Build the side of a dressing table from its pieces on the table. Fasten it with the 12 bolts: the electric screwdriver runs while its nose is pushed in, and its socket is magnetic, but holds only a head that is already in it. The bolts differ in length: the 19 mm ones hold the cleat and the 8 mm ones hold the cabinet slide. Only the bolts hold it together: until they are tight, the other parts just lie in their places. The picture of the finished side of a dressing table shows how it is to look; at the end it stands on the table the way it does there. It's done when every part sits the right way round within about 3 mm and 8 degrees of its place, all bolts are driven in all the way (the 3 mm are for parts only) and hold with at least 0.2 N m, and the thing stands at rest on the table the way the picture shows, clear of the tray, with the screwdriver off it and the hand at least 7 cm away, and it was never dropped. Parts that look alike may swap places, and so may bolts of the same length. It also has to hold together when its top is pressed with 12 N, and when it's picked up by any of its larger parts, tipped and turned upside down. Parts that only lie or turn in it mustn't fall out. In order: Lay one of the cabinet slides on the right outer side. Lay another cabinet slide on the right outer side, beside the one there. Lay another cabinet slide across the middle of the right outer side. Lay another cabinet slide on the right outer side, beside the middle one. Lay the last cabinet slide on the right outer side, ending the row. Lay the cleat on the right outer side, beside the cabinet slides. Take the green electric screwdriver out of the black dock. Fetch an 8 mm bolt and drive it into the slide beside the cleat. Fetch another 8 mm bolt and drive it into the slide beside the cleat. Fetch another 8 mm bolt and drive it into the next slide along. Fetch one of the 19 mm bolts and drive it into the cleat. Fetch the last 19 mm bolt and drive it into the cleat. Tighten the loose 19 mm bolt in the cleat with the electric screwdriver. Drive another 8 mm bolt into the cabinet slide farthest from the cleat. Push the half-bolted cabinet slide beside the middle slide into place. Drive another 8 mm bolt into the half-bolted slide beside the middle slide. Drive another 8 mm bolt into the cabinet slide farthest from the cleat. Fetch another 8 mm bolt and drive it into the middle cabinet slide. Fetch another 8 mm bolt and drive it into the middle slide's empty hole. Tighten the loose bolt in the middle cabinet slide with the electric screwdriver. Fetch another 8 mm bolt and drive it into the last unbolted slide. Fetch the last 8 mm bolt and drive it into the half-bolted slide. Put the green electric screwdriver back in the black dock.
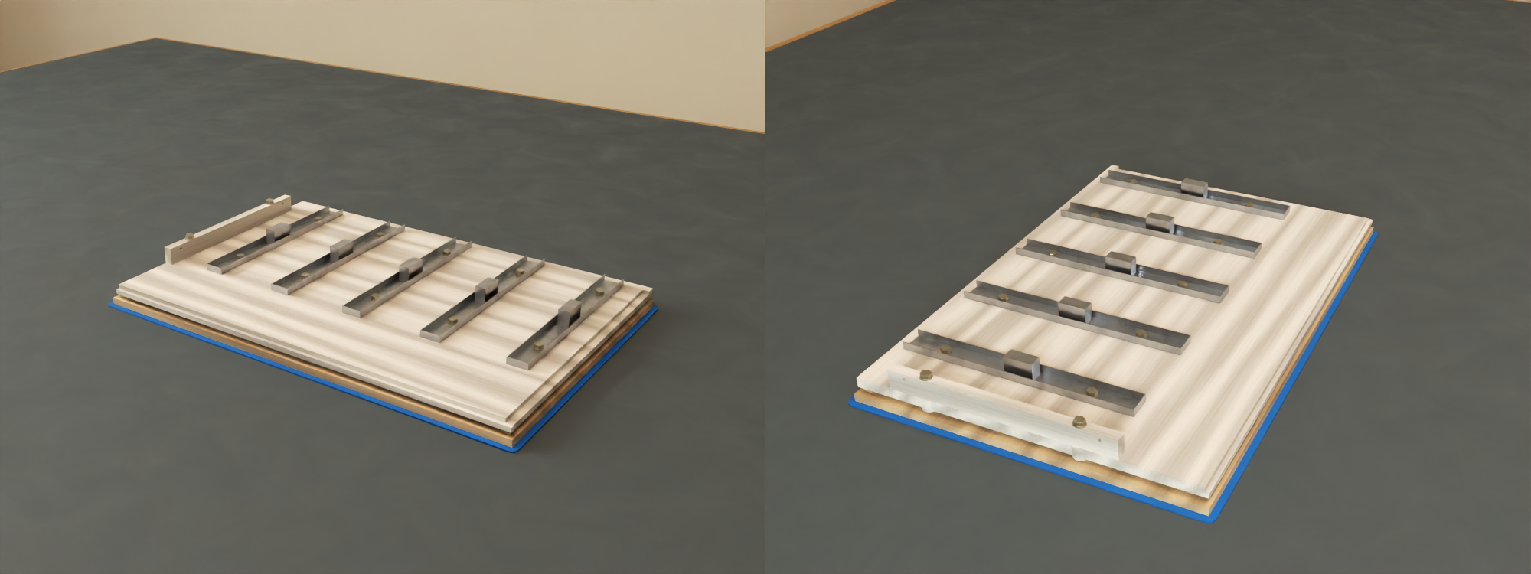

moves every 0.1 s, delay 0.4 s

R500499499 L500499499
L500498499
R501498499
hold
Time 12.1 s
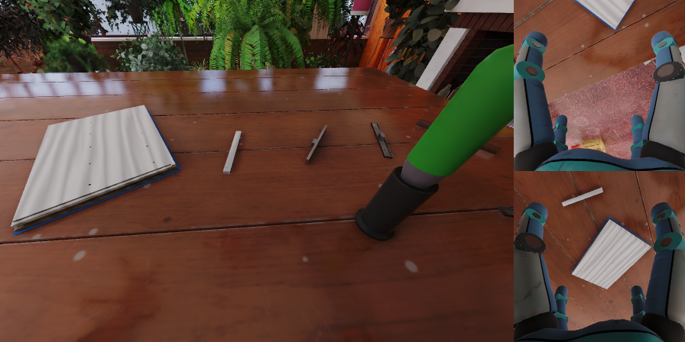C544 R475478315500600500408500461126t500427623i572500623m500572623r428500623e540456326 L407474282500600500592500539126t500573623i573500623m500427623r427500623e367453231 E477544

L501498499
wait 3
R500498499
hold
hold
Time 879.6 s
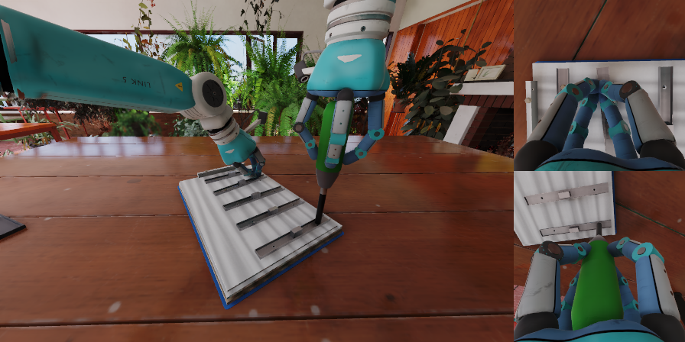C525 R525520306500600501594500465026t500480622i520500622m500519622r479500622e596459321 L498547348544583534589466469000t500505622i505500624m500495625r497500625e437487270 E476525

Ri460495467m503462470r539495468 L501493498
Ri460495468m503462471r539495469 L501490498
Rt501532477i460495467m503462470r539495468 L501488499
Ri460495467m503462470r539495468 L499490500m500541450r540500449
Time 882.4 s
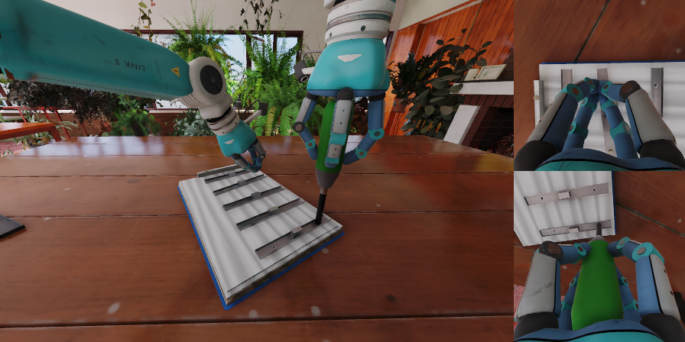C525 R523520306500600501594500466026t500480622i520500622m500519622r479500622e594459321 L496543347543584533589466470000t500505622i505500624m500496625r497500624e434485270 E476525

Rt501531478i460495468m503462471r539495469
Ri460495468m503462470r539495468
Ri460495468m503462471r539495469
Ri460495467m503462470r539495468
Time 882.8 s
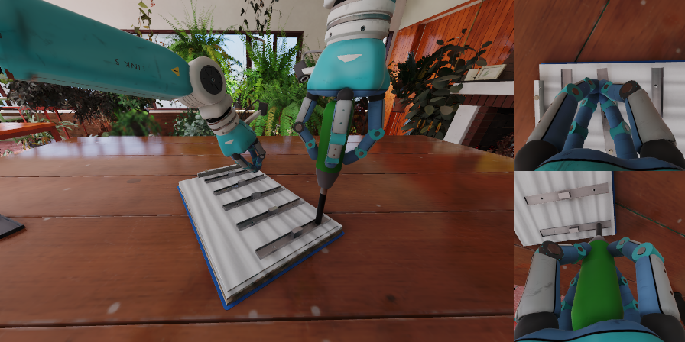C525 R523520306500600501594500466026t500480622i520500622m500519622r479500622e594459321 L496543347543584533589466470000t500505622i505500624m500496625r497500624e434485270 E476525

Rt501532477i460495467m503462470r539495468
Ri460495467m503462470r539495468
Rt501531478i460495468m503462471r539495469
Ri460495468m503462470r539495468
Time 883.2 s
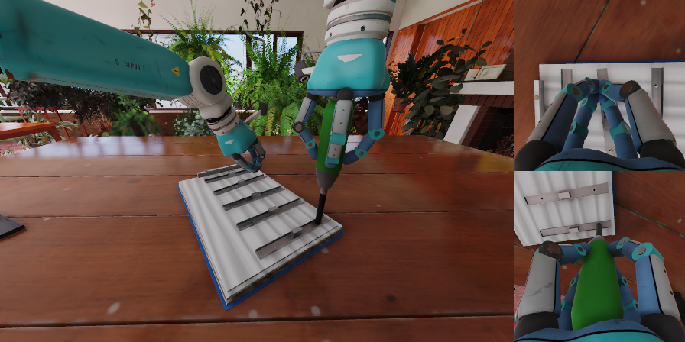C525 R523520306500600501594500466026t500480622i520500622m500519622r479500622e594459321 L496543347543584533589466470000t500505622i505500624m500496625r497500624e434485270 E476525

Ri460495468m503462471r539495469
Rt501532477i460495467m503462470r539495468
Ri460495467m503462470r539495468
Rt501531478i460495468m503462471r539495469
Ri460495468m503462470r539495468
Ri460495468m503462471r539495469
Rt501532477i460495467m503462470r539495468
Ri460495467m503462470r539495468
Rt501531478i460495468m503462471r539495469
Ri460495468m503462470r539495468
Ri460495468m503462471r539495469
Rt501532477i460495467m503462470r539495468
Ri460495467m503462470r539495468
Rt501531478i460495468m503462471r539495469
Ri460495468m503462470r539495468
Ri460495468m503462471r539495469
Rt501532477i460495467m503462470r539495468
Ri460495467m503462470r539495468
Rt501531478i460495468m503462471r539495469
Ri460495468m503462470r539495468
Ri460495468m503462471r539495469
Rt501532477i460495467m503462470r539495468
Ri460495467m503462470r539495468
Rt501531478i460495468m503462471r539495469
Ri460495468m503462470r539495468
Ri460495468m503462471r539495469
Rt501532477i460495467m503462470r539495468
Ri460495467m503462470r539495468
Rt501531478i460495468m503462471r539495469
Ri460495468m503462470r539495468
Ri460495468m503462471r539495469 L500499501
Rt501532477i460495467m503462470r539495468 L496501505501499500500
Ri460495467m503462470r539495468 L493504508
Rt501531478i460495468m503462471r539495469 L495506507
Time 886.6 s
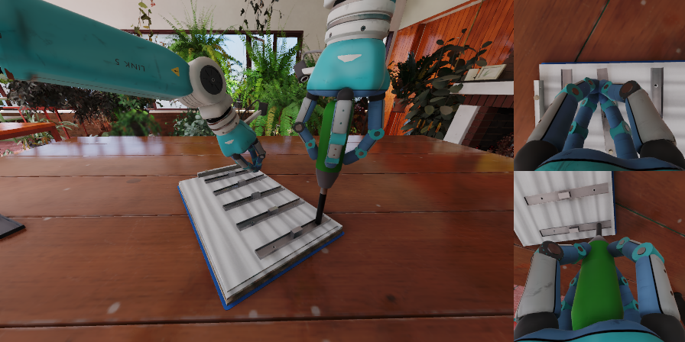C525 R523520306500600501594500466026t500480622i520500622m500519622r479500622e594459321 L496543347543584533589466470000t500505622i505500624m500496625r497500624e434485270 E476525

Ri460495468m503462470r539495468 L499508502
Ri460495467m503462470r539495468 L501507499
Ri460495467m503462470r539495468 L500505500
Rt501532477i460495468m503462470r539495468 L500502500
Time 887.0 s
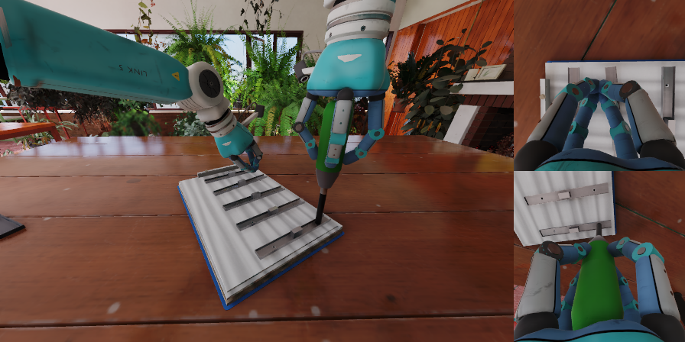C525 R523520306500600501594500466026t500480622i520500622m500519622r479500622e594459321 L494545350543584534589466470000t500505622i505500624m500496625r497500624e436486270 E476525

Ri460495468m503462470r539495468
Rt501531478i460495468m503462471r539495469
Ri460495468m503462471r539495469
Ri460495467m503462470r539495468
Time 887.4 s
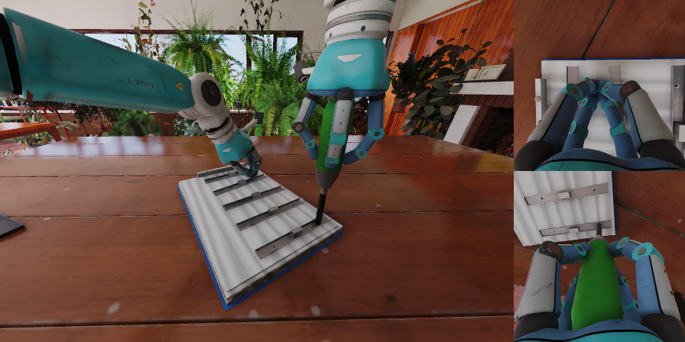C525 R523520306500600501594500466026t500480622i520500622m500519622r479500622e594459321 L494548350543584534589466470000t500505622i505500624m500496625r497500624e438488269 E476525

Rt501532477i460495467m503462470r539495468
Ri460495468m503462470r539495468
Ri460495468m503462470r539495468
Rt501531478i460495468m503462470r539495468
Ri460495468m503462471r539495469
Ri460495468m503462471r539495469
Rt501532477i460495467m503462470r539495468
Ri460495467m503462470r539495468
Rt501531478i460495468m503462471r539495469
Ri460495468m503462470r539495468
Ri460495468m503462470r539495468
Rt501532477i460495467m503462470r539495468
Ri460495467m503462470r539495468
Ri460495468m503462470r539495468
Rt501531478i460495468m503462470r539495468
Ri460495468m503462470r539495468
Ri460495468m503462471r539495469
Rt501532477i460495467m503462470r539495468
Ri460495467m503462470r539495468
Ri460495468m503462470r539495468
Rt501531478i460495468m503462470r539495468
Ri460495468m503462470r539495468
Ri460495467m503462470r539495468
Rt501532477i460495468m503462470r539495468
Ri460495468m503462470r539495468
Ri460495468m503462470r539495468
Rt501531478i460495468m503462470r539495468
Ri460495468m503462470r539495468
Ri460495467m503462470r539495468
Rt501532477i460495468m503462470r539495468
Ri460495468m503462470r539495468
Ri460495468m503462470r539495468
Rt501531478i460495468m503462470r539495468
Ri460495468m503462470r539495468
Ri460495467m503462470r539495468
Rt501532477i460495468m503462470r539495468
Ri460495468m503462470r539495468
Ri460495468m503462470r539495468
Rt501531478i460495468m503462470r539495468
Ri460495468m503462470r539495468
Ri460495468m503462470r539495468
Rt501532477i460495468m503462470r539495468
Ri460495468m503462470r539495468
Ri460495468m503462471r539495469
Rt501531478i460496468m503462470r539495468
Ri460496468m503462470r539495468
Ri460496468m503462470r539495468
Rt501532477i460496468m503462470r539495468
Ri460496468m503462470r539495468 L501499499
Ri460496468m503462471r539495469 L502499498
Rt501531478i460496468m503462470r539495468 L502500497
Ri460496468m503462470r539495468
Rt501531477i460496468m503462470r539495468
Rt501532477i460496468m503462470r539495468
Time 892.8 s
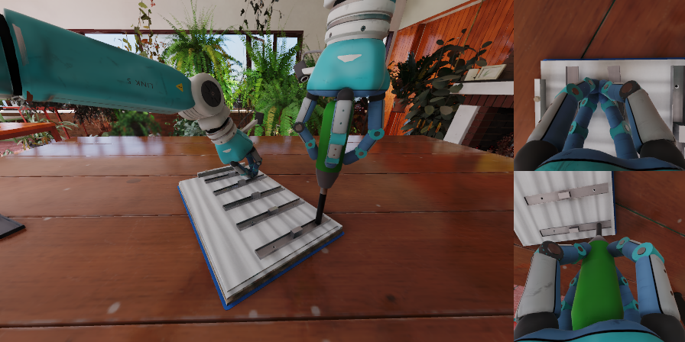C525 R523520306500600501594500466026t500480622i520500622m500519622r479500622e594459321 L494548350543584534589466470000t500505622i505500624m500496625r497500624e438489269 E476525

Rt501531478i460496468m503462470r539495468
Ri460496468m503462470r539495468
Ri460496468m503462470r539495468
Ri460496468m503462470r539495468
Ri460496468m503462470r539495468
Ri460496468m503462470r539496468
Ri460496468m503462470r539496468
Ri460496468m503462470r539496468
Ri460496468m503462470r539496468 L501500498
Ri460496468m503462470r539496468 L502500497
Ri460496468m503462470r539496468
Ri460496468m503462470r539496469
Ri460496468m503462470r539496469
Ri460496468m503462470r539496468
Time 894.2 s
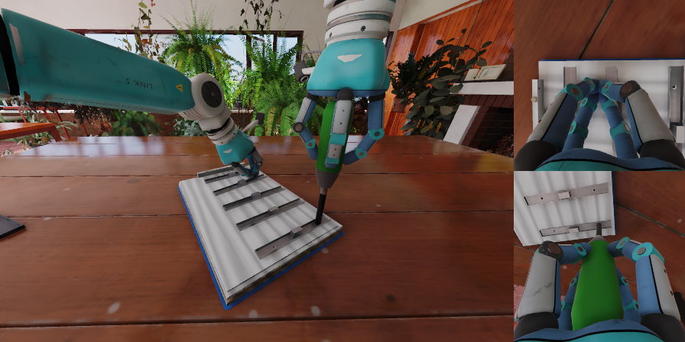C525 R523520306500600501594500466026t500480622i520500622m500519622r479500622e594459321 L494548349543584534589466470000t500505622i505500624m500496625r497500624e437488269 E476525

Ri460496468m503462470r539496468
Ri460496468m503462470r539496468
Ri460496468m503462470r539496468
Ri460496468m503462470r539496469
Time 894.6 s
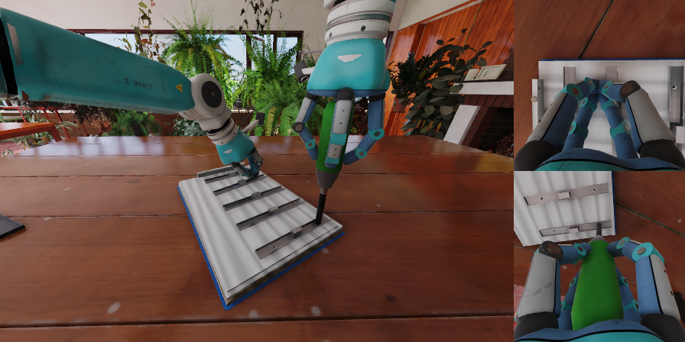C525 R523520306500600501594500466026t500480622i520500622m500519622r479500622e594459321 L495548349543584535589466470000t500506622i505500624m500496625r497500624e437488269 E476525

Ri460496468m503462470r539496469
Ri460496468m503462470r539496468
Ri460496468m503462470r539496468 L502500496
Ri460496468m503462470r539496468
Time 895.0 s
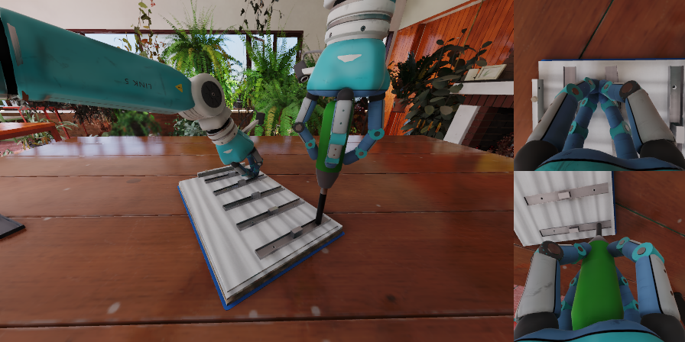C525 R523520306500600501594500466026t500480622i520500622m500519622r479500622e594459321 L495548349543584535589466470000t500506622i505500624m500496624r497500624e437488269 E476525

Ri460496468m503462470r539496469 L503500496
Ri460496468m503462470r539496469 L503500496r539500452
Ri460496468m503462470r539496469
Ri460496468m503462470r539496469
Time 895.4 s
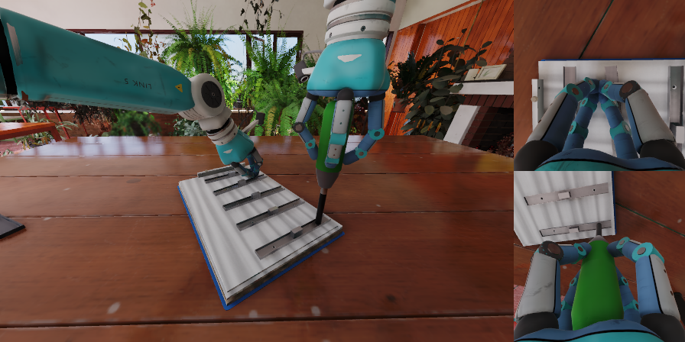C525 R523520306500600501594500466026t500480622i520500622m500519622r479500622e594459321 L495548349543583535589467470000t500506622i505500624m500496625r497500624e437488269 E476525

Ri460496467m503462470r539496468
Ri460496468m503462470r539496469
Ri460496468m503462470r539496468
Ri460496468m503462470r539496468
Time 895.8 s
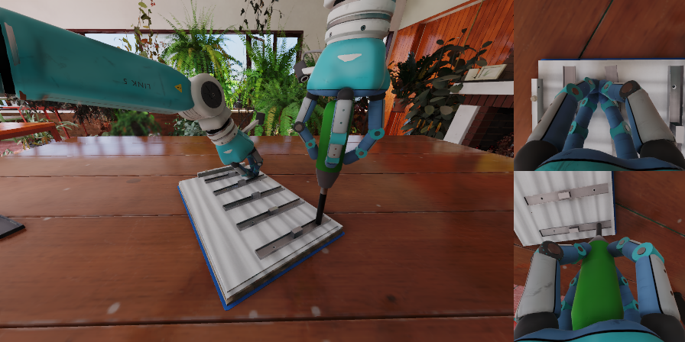C525 R523520306500600500594500466026t500480622i520500622m500519622r479500622e594459321 L495548349543584535590467471000t500506622i505500624m500496624r497500624e436488269 E476525

Ri460496468m503462470r539496469
Ri460496468m503462470r539496469
Ri460496468m503462470r539496469 L503501496
Ri460496468m503462470r539496469 L503501495
